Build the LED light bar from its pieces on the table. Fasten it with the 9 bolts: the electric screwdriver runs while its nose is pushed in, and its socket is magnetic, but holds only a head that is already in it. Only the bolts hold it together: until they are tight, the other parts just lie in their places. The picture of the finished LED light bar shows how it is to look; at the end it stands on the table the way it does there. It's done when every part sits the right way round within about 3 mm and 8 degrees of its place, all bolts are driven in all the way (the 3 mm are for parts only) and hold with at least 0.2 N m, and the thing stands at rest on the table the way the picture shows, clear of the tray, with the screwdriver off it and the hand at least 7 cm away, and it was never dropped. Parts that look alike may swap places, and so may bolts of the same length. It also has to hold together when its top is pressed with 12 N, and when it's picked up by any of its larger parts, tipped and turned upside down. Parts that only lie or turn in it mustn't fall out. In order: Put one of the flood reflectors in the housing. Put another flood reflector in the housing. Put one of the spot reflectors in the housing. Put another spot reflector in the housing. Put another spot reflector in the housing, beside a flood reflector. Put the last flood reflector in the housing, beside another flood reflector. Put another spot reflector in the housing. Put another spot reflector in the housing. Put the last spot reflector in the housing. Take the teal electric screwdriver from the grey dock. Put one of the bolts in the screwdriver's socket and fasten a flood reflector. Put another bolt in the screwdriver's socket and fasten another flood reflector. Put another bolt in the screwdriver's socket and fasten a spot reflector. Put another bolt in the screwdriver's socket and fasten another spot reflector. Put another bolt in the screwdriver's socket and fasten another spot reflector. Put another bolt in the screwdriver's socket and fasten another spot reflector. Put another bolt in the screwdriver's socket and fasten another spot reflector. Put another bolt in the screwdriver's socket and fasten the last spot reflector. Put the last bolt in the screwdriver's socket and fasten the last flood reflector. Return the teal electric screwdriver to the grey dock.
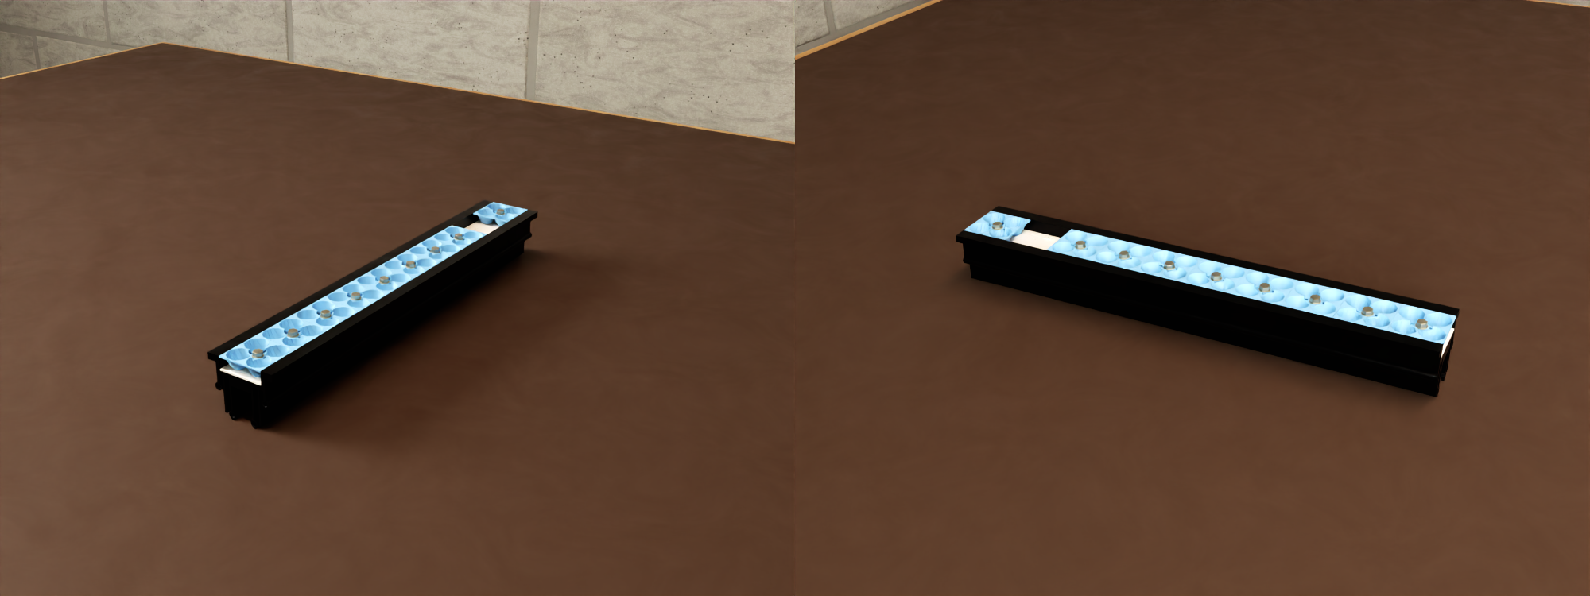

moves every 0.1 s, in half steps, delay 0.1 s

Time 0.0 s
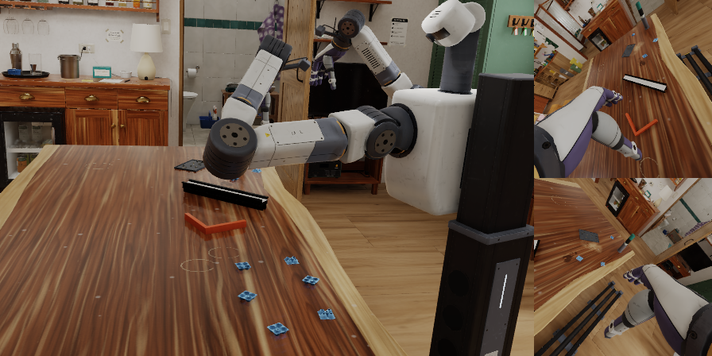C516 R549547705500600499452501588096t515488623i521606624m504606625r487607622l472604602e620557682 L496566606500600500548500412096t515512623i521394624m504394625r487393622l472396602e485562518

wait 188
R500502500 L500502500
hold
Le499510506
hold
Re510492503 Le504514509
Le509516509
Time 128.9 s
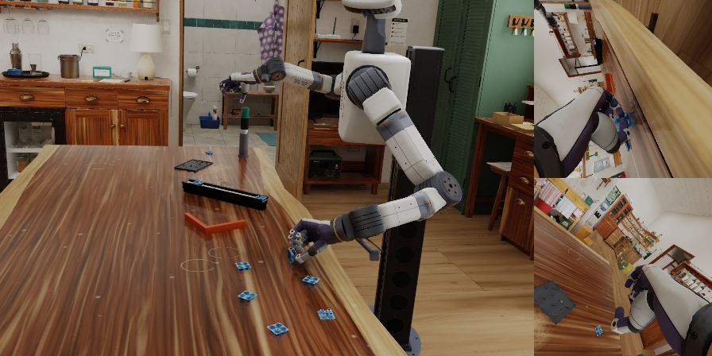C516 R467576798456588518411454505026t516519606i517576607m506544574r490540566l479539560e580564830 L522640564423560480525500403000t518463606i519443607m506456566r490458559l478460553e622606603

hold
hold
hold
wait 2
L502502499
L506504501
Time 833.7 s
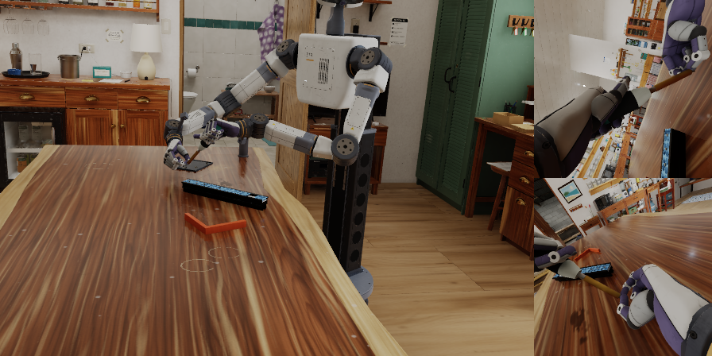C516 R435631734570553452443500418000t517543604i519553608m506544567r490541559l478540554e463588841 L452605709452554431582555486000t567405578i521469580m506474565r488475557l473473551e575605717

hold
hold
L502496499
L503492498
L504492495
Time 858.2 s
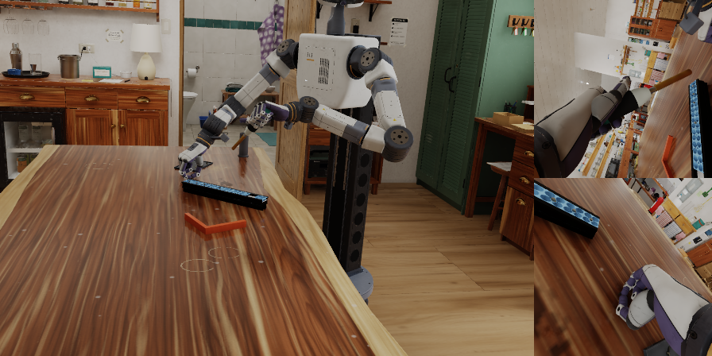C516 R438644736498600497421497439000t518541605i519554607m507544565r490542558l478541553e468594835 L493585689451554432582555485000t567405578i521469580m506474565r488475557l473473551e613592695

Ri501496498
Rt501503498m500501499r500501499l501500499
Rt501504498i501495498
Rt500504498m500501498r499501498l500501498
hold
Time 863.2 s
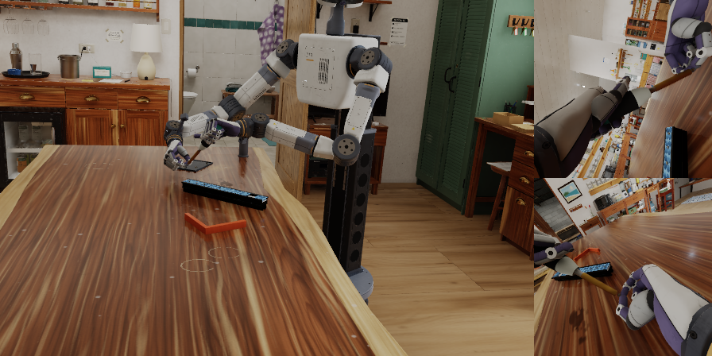C516 R435632734570553451443499418000t518541605i519553607m507545563r490543556l478542551e468594838 L452605708451554432582555485000t567405578i521469580m506474565r488475557l473473551e575605717

L499500506
L500496503
L498494501
L496496498
L497500495
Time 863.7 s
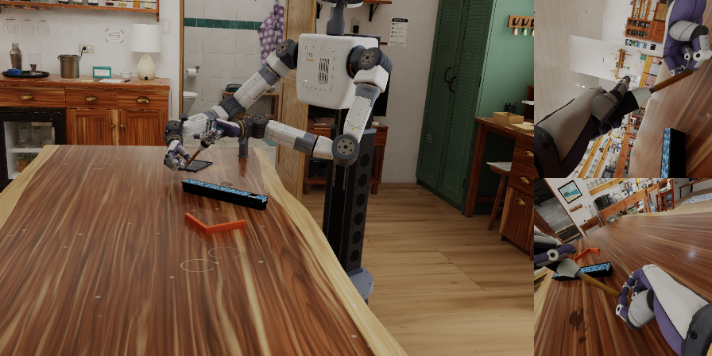C516 R435632734570553451443499418000t518541606i519553607m507545563r490543556l478542551e468594838 L452605708451554432582555485000t567405578i521469580m506474565r488475557l473473551e575605718

L499502496
R500498500502498499500 L502502499500500500500
R502498499503496498500 L504502502497502502500e507498493
R500498497505492497500 L502500506495506503500
R500502497508490494500t501505497 L499496506493510505500
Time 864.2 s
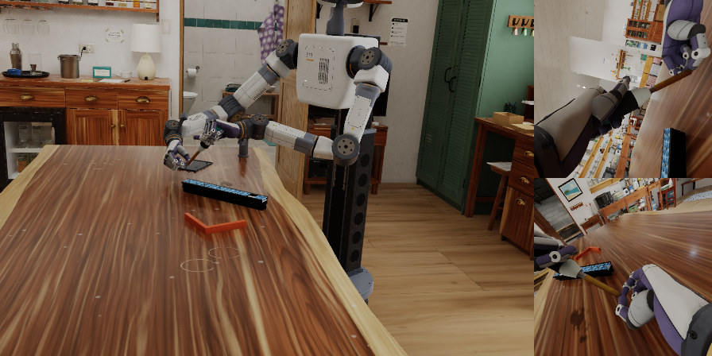C516 R435632734572552455446502416000t518540606i519553607m507545563r490543556l478542551e467593837 L451605708449552432581556482000t567405578i521469580m506474565r488475557l473473551e576604716

R499500498510488493500 L495494506493512507500
R498500501510486493500 L493494505491514509500
R498498501511484492500 L494494502490516507500
R499500498511484492500 L494496499490516507500
R500500497511484492500 L496498498491514509500
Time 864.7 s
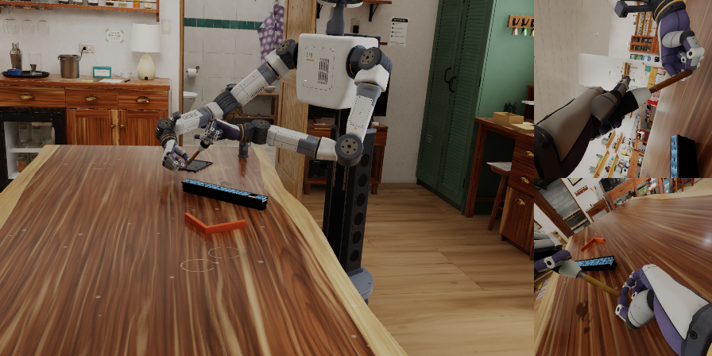C516 R435632735580551467456512411000t518540606i519553607m507545563r490543556l478542551e464588830 L450604709439544434575558469000t567405578i521469580m506474565r488475557l473473551e578604714

R500502497511484492500 L499498498491514509500
R499498498510486493500t501503499i500498499m500500501r500499500 L498498501493512507500
R499498498509490496500t500503498i500498499m500500502r500499501l501499501 L497496502495510506500
R500498500506494498500t500504498i500497499 L496496505497506502500
R501498502500500500500 L498498504502500499500
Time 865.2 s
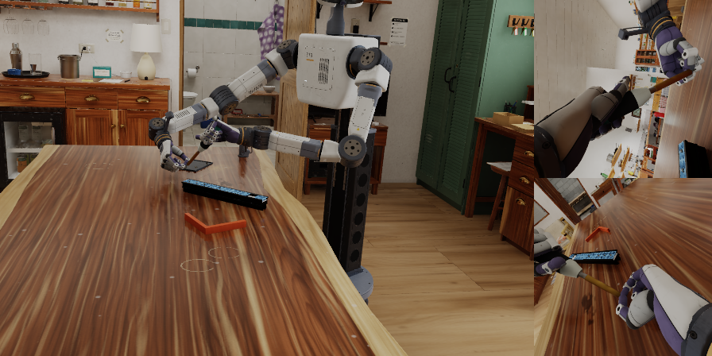C516 R435632735586548481467522408000t518541606i519552606m507545564r490542557l478541552e461581818 L448603709430535438568560457000t567405578i521469580m506474565r488475557l473473551e580605714

R503500500493506505500t501505497i501496498m500500499l500501500 L500500503507494495500
R503500500487516509500r500501499l500501499 L504502502511486492500
R503498500484522512500 L506502501517480490500
R502498503482526513500m500500499 L507504503519476489500
R502498503480526514500 L508504504520474486500
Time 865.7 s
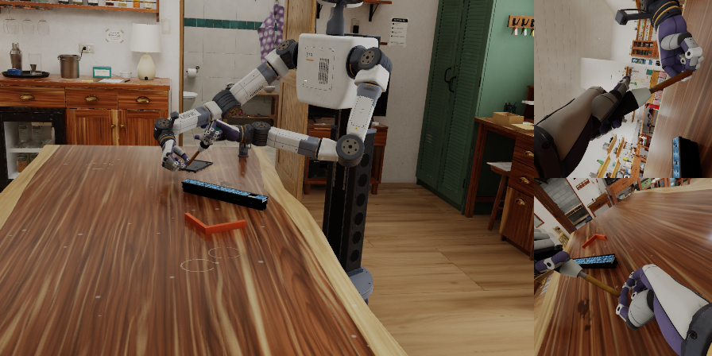C516 R435632735580551468456512411000t518541605i520552606m507545563r490543556l478542551e463587827 L449604708439544434575558469000t567405578i521469580m506474565r488475557l473473551e578604714

R504498502482524513500e525532559 L509506506521472485500
R503498500485520510500 L510506503523470484500
R503498500489516508500 L511506505524468483500
R503500498489512505500t500503499i500498500m500500501r500500501l501500501 L511506505526468481500e460500536
R502500499491510504500m500500502r500499502l501499502 L509504506527468483500
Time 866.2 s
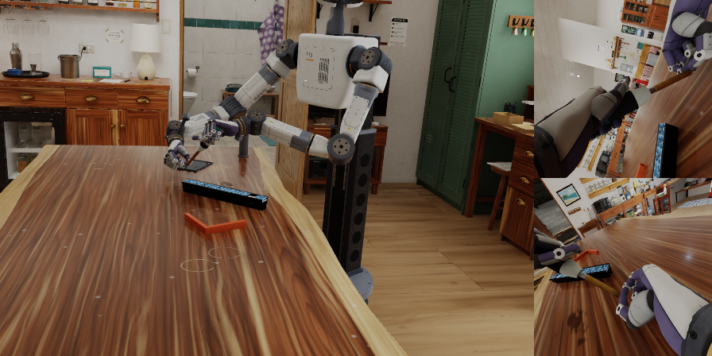C516 R435632735566553447439495421000t518541605i520552606m507545563r490543556l478542551e470595841 L453607709467565431587549503000t567405578i521469580m506474565r488475557l473473551e570605723

R502500499495508503500m500499503 L506504505522474487500
R502500499498502501500i500498499r500499502 L501500504509492496500
R503500498502496499500t500504498i500497499 L495496503496510505500
R503500498505492497500t501505497r499500500 L493494500487522512500
R503500498507492495500t501506497i501496498m500501499r500500499l500500499 L493492500482528516500
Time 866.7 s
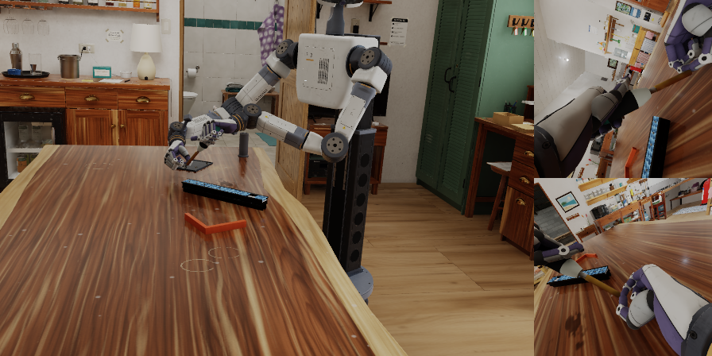C516 R435632735565552445438494422000t517541606i519551607m507544566r490542559l479541553e471596842 L454608709472569433588545510000t567405578i521469580m505474565r488475557l473473551e566605725

R502498496507490495500m500501498r500501498l500501499 L494488499480530517500
R500498497507490495500r500501498l500501498 L497488500483528517500
Rm500500498r500501498 L499490498491518511500
L502492499
L502492499
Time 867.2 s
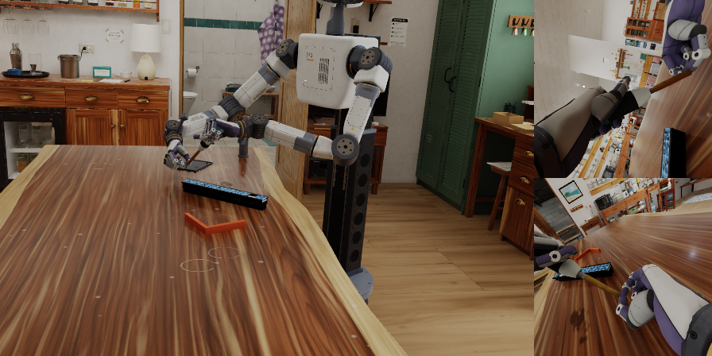C516 R435631734570552452444500417000t518541606i520551607m507545563r490543557l478542551e468593838 L452605708451554431582555485000t567405578i521469580m506474565r488475557l473473551e575605718

hold
Rt500505498
Rt500503498i500498499m500500501r500500501l500499501
Rm500500502r500499502l500499502
Rt500504498m500500503
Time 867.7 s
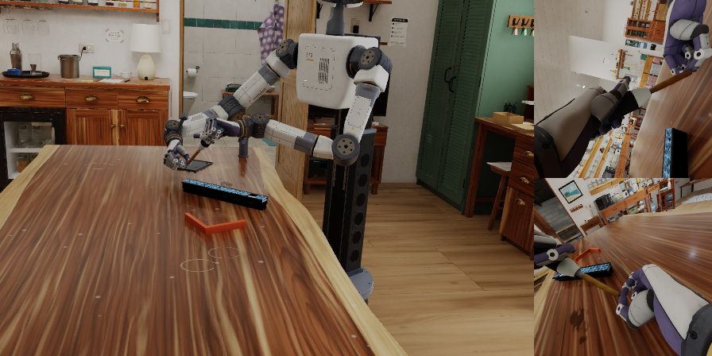C516 R435631734570552452443500418000t518541606i520551607m507544563r490543557l478541551e468593838 L452604708451554432582555485000t567405578i521469580m506474565r488475557l473473551e575605717

Rr500499502l501500502
Rm500500502l501500501
R502502499t500501499i500499499m500500502r500500502l501500501
Rt500493502i499508501r500499503l501499502
Rt499483501i498516501m499499507r500499505l501498503
Rt499482501i498518501r500500504l500499502
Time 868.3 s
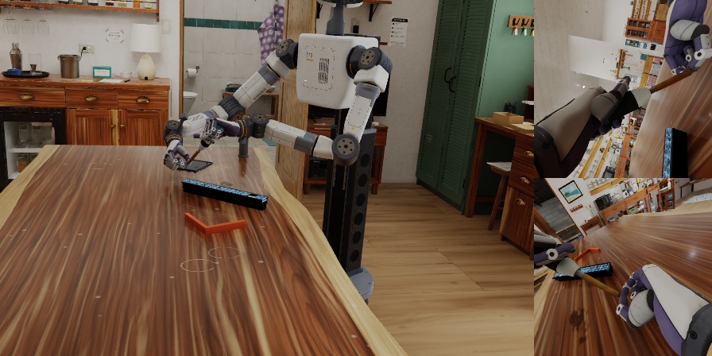C516 R435632734570552452443500418000t517541606i519553607m507544567r490542560l479541554e468593838 L452604708451554432582555485000t567405578i521469580m506474565r488475557l473473551e575604717

Rt499485499i498514500r500501503l500500502
Rt500493500m500500502r500500502l500500502
Rt500497500
Rl500500502
Rr500499501l500500502
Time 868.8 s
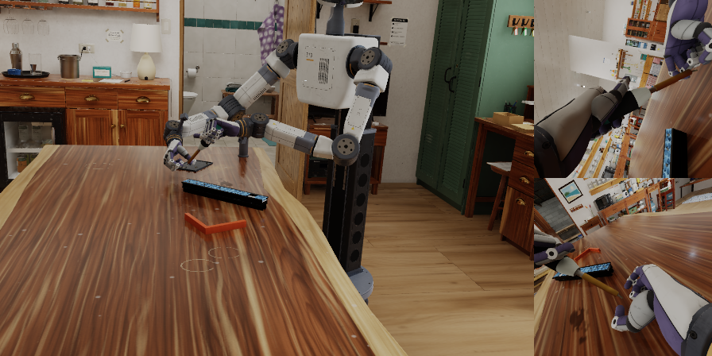C516 R435632734570552452443500418021t517521607i517572608m506543574r490541565l479539559e468593838 L452604708451554432582555485000t567405578i521469580m506474565r488475557l473473551e575605717

hold
L504496499
L507492495
L510486493
L511482492
L513482494e506494484
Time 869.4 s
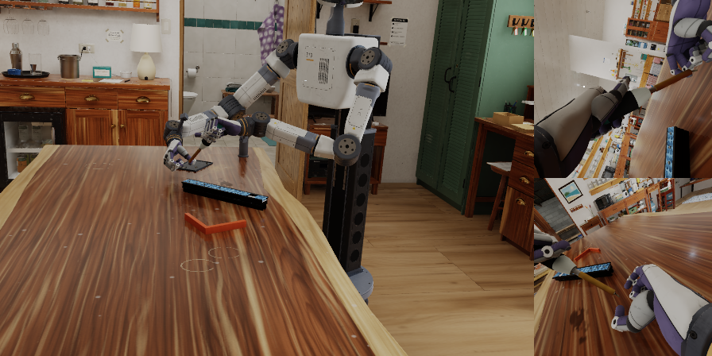C516 R435632734570552452443500418021t517521607i517572608m506543574r490540566l479539560e468593838 L453602707451554432582555485000t567405578i521469580m506474565r488475557l473473551e576604715

L510488493
L505492497
hold
hold
hold
hold
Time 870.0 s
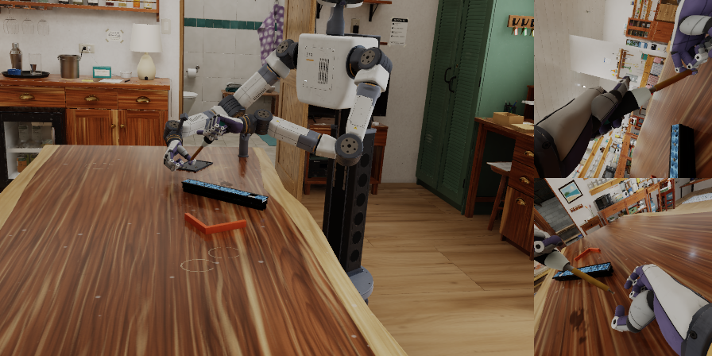C516 R435632734570552452443500418021t517521607i517572608m506543574r490540566l479539560e468593838 L455601706451554432582555485000t567405578i521469580m506474565r488475557l473473551e577603713

hold
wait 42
L501496502
L500486497499500498500
L500474493497500495500
L500452480493502490500
